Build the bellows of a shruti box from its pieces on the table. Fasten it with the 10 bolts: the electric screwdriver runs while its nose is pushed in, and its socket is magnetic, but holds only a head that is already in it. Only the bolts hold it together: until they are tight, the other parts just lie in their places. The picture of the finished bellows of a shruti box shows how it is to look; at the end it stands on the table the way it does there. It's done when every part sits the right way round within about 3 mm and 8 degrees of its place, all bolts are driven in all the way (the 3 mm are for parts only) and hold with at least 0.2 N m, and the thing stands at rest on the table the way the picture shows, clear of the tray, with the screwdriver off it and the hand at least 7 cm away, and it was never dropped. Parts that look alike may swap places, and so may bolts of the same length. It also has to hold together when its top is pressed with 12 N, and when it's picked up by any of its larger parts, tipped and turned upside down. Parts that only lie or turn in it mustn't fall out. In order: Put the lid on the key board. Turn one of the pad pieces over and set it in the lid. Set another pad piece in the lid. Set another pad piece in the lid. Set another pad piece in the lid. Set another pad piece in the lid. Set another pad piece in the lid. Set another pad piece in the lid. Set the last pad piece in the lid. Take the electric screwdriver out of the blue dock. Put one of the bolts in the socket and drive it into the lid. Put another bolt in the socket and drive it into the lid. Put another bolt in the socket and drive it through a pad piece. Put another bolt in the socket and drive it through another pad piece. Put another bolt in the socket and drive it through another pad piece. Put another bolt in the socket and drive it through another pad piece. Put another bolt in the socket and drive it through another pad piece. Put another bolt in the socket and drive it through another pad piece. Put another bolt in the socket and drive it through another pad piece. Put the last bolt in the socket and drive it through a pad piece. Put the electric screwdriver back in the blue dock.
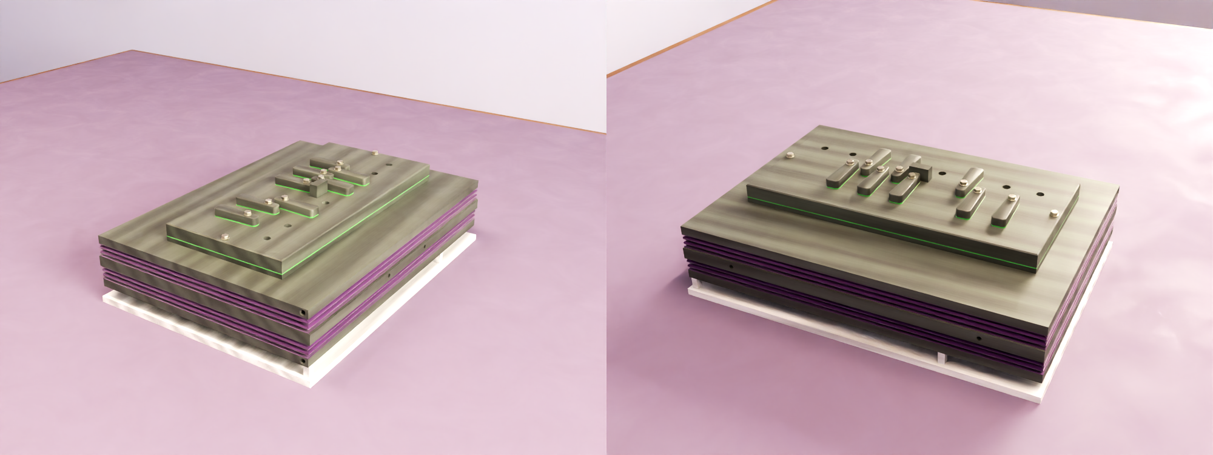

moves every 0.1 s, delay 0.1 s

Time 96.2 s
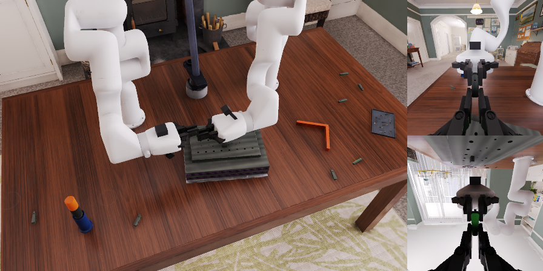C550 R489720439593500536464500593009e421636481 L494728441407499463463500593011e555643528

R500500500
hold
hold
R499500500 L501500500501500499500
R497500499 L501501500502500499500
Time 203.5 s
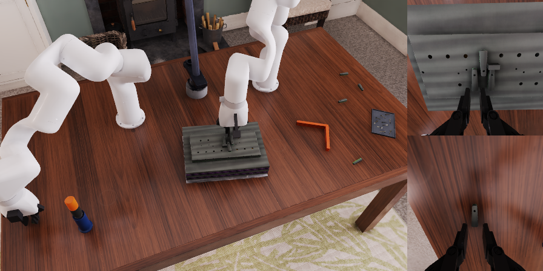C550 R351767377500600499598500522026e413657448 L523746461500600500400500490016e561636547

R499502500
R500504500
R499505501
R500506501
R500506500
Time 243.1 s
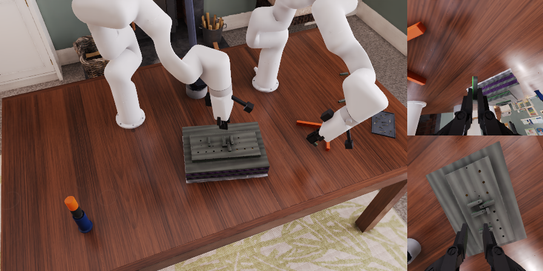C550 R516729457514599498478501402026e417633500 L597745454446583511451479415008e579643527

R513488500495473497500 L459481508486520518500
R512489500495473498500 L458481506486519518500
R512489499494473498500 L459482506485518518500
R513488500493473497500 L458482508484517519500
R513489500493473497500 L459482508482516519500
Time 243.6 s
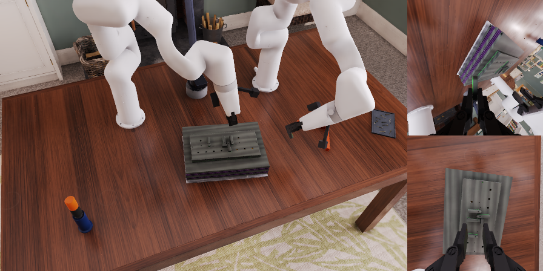C550 R523723457520598497527492404026e417633500 L575736458427567515438444446008e579641530

R512489500493473497500 L461483508482515519500
R512489500493472498500 L460483507481514519500
R511489500493473498500 L463482506481512519500
R512489499492474498500 L466484506483510517500
R512489499491473498500 L469489507485508515500
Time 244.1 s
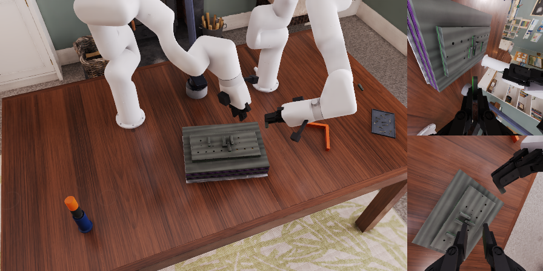C550 R529717457526596496568479430026e418633499 L555727461413546517452413486008e578640533

R512490499491473498500 L480492504489505510500
R512489497492474498500 L488495503494503506500
R512492498492477498500
R510499499493481498500 L499499501500500501500
R509503500495487499500 L500500500
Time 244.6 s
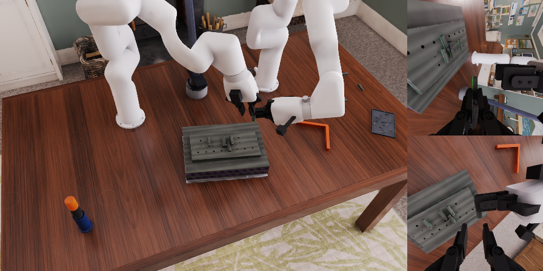C550 R535712456531595495589469468026e420634499 L545723463408535518466406505008e577639534

R506506499497493499500
R504506499499497499500
R502505499500499500500
hold
R501500500
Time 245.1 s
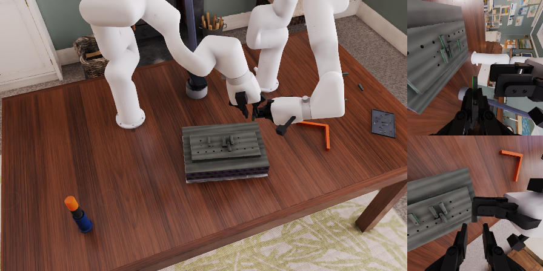C550 R538714456534594495593466486026e422634498 L545723463408534518466406505008e577639534

hold
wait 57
R500502500
R501507500501500500500
R502513499502500500500
R503515499
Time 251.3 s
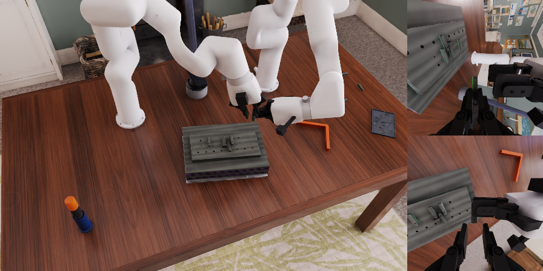C550 R539715456534594495593466486026e423634498 L545723463408534518466406505008e577639534

R504511499
R504508500
R502505500500500500474
hold
R500501500
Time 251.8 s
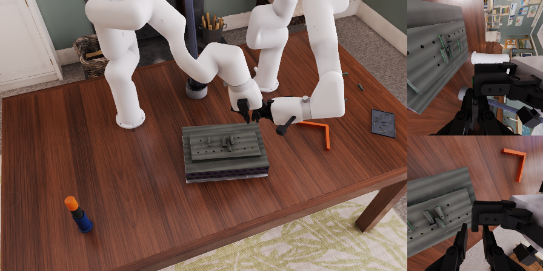C550 R540721455534594496593466485026e427634497 L545723463408534518466406505008e577639534

hold
hold
hold
hold
hold
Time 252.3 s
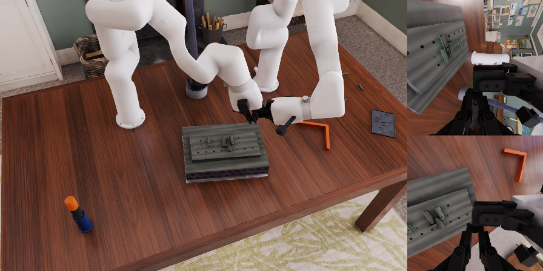C550 R540721455534594496593466485011e427634497 L545723463408534518466406504008e577639534

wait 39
L500500500500500500514
hold
hold
hold
hold
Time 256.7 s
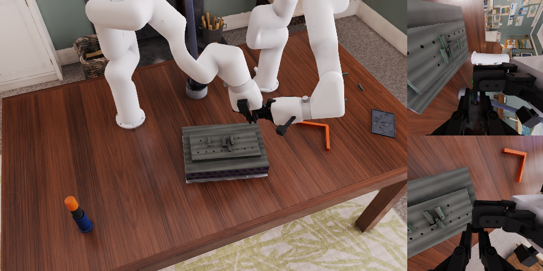C550 R540721455534594496593466485011e427634497 L545723463408534518466406504021e577639534

hold
L501499500
L503499500
L510498499
L518496500501500498500
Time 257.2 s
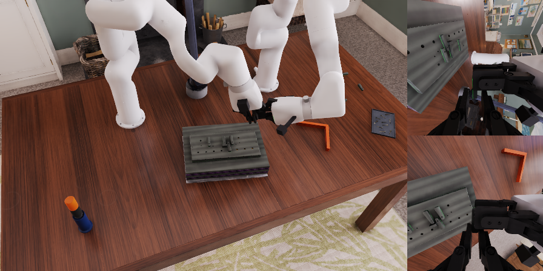C550 R540721455534594496593466485011e427634497 L546722463408534518466406505022e577639534

R499503499500499501500 L528498504503498495504
R496508496499497504500 L534504510506497491500
R490518490499493509500 L542512516510494486500
R485527484499489514500 L544515521512492482500
R481535479499487517500 L547518524514490480500
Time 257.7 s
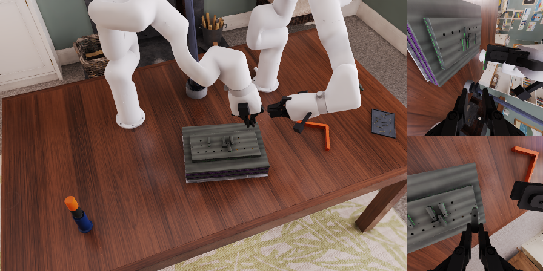C550 R538725454529596497595471490011e429635497 L560724467412543517455411495026e579638537

R480537478499486518500 L547519524513489479500
R483533480500488515500 L544519523513488479500
R488530486500491511500e521510487 L547519524512487478500
R494522492500495506500 L545520525511487479500
R498516497 L548522526510485479500
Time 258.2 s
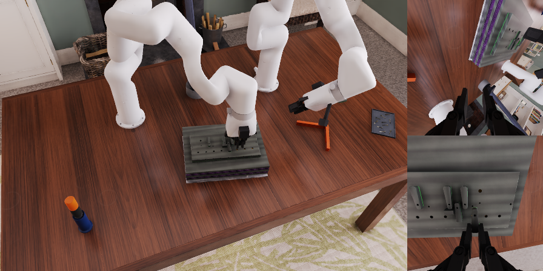C550 R530742444502600499599498511011e442639491 L584733480428569514432436464026e578635547

R500508499 L548521526509484479500
L547519526508483479500
R500500500500500500500 L546517525506483479500
R500500500 L548517527505482479500
L546516526504482480500
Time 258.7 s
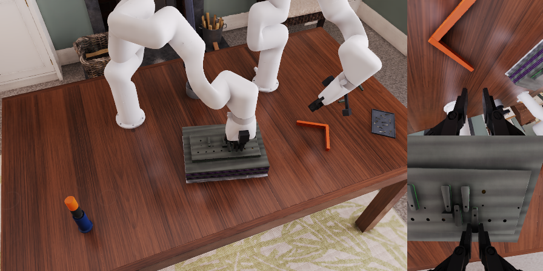C550 R529746443500600499599500513011e445640489 L609744494454588508430470435026e577634557

L548517527503480480500
L546518526502480481500
L547519528501480481500
L543518525500482482500
L536515521499485485500
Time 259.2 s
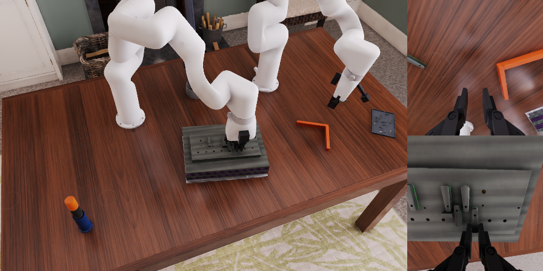C550 R529747443500600499599500513011e445640489 L635754509486599502455495411026e575634563

L526512514499489489500
L517508509499493493500
L507504504500497496500
hold
hold
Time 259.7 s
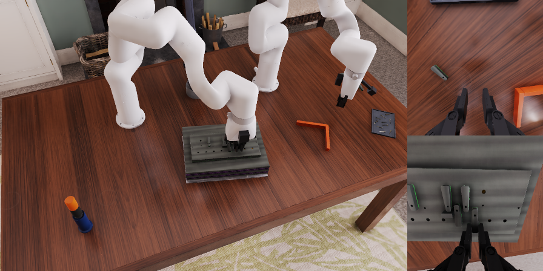C550 R529747443500600499599500513011e445640489 L645758515500600500468500405026e576634562

hold
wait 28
R499500500500500501500
R499501501
R499503501
R500505501
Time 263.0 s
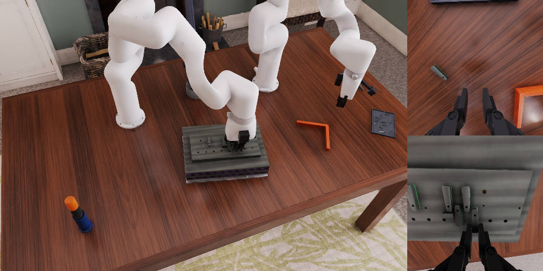C550 R529747443499600499599501513011e445640489 L645758515500600500467500405026e576634562

R500506500
R500506500
R499505500
R500504500
hold
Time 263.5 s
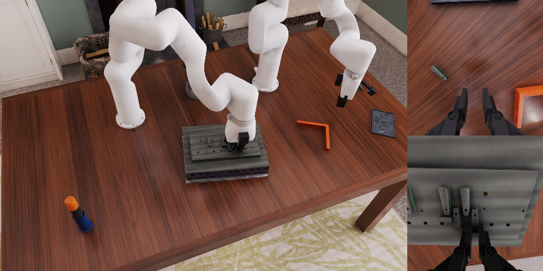C550 R529749443499600499599501513011e446641489 L645758515500600500467500405026e576634562

R500502500
R500502500
R500503500
R500500500
hold
hold
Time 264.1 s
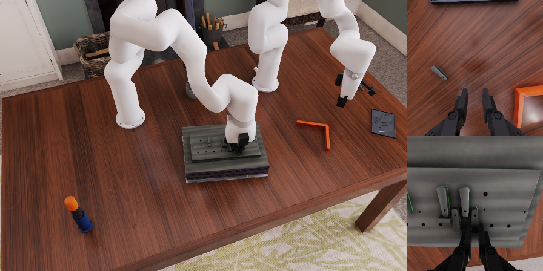C550 R529750443499600499599501513011e446641489 L645758515500600500467500405026e576634562

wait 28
R500500500500500500514
R500500500500500500505
hold
hold
hold
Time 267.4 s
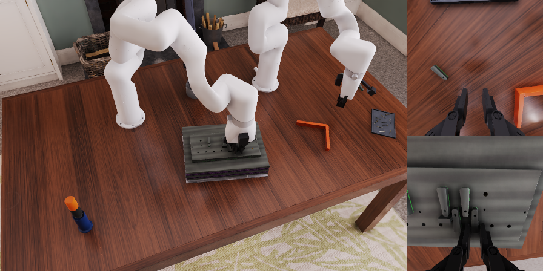C550 R529750443499600499599501513016e446641489 L645758515500600500467500405026e576634562

R500498500
R500496500
R500492500
R500489500
R500491500
R500495500
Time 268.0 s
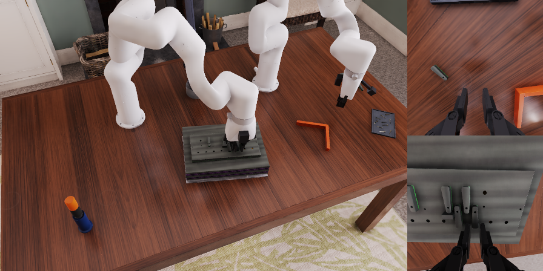C550 R529747443499600499599501513016e445640489 L645758515500600500467500405026e576634562

hold
hold
hold
Re497500494
hold
hold
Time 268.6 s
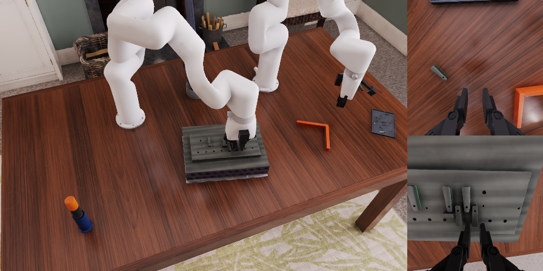C550 R529746443499600499599501513016e444640489 L645758515500600500467500405026e576634562

hold
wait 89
L500500500500501500500
L501500501500503500500
L502501502500507500500
L503501504500513500500
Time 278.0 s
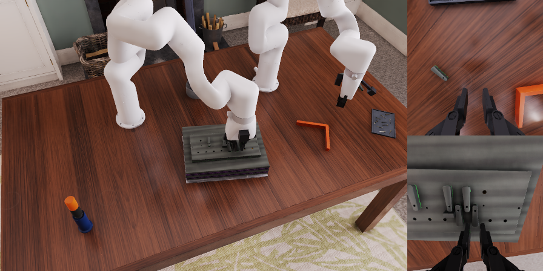C550 R529746443499600499599501513016e444640488 L645758515500600500465500407026e576634562

L504502505500519500500
L506503508500524500500
L507504508500528500500
L508503509500529500500
L507503508500530500500
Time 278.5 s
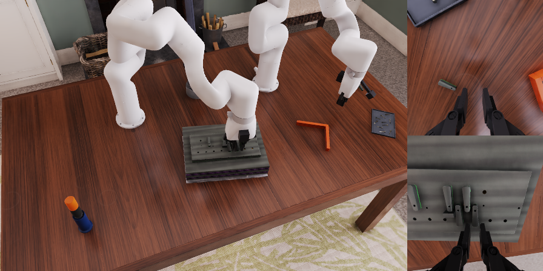C550 R529746443499600499599501513016e444640488 L648759519500600500431500428026e577634562

L507503508500529500500
L507504508500529500500
L508504507500529500500
L507505508500529500500
L506505507500529500500
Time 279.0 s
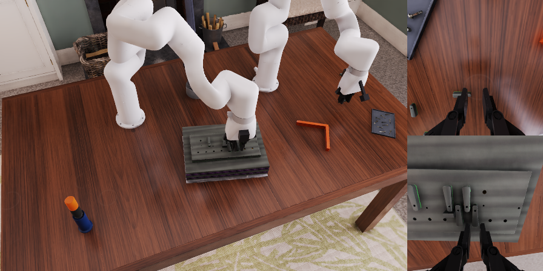C550 R529746443499600499599501513016e444640488 L652761523500600500404500472026e580634560

L506505508500529500500
L507504507500529499500
L507503508500529499500
L505504509500529500500
L506504508500529500500
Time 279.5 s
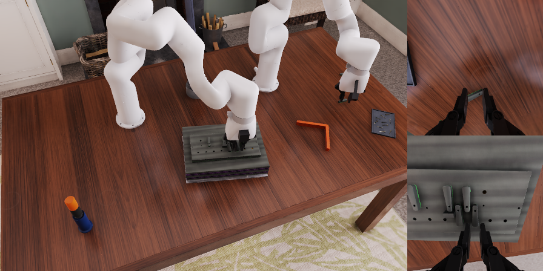C550 R529746443499600499599501513016e444640488 L655763527500600500403500524026e582634557

L507504508500529500500
L507504508500529500500
L507504508500529500500
L507504507500529500500
L507504507500529500500
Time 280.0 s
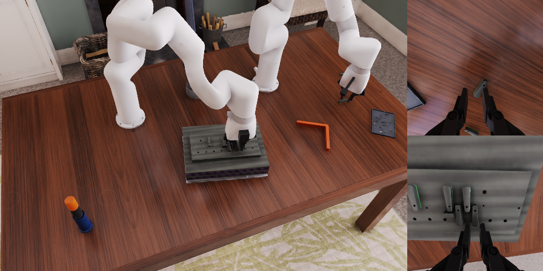C550 R529746443499600499599501513016e444640488 L658765531500600500425500566026e584635555

L506504507500527500500
L505503505500523499500
L504502505500516500500
L502501502500510500500
L502500501500505500500
